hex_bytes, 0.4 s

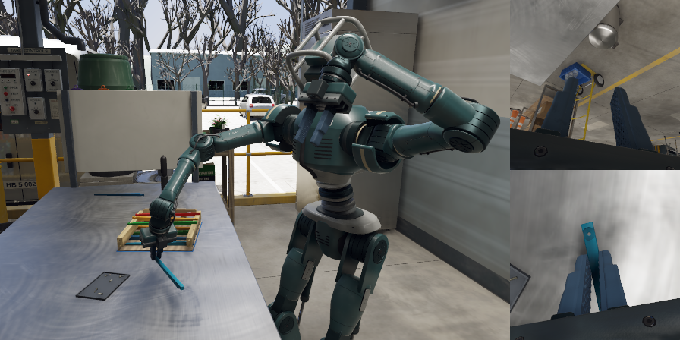R -332 575 1174, -22 92 34, 84 0 54, 10. L 112 107 770, -41 86 -31, 61 0 -79, 34. Base. Camera 1387, 0 22 97, 100 -1 0

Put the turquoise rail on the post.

AAE7AC7BA8D977453EFF4800800800800800800B02800800800
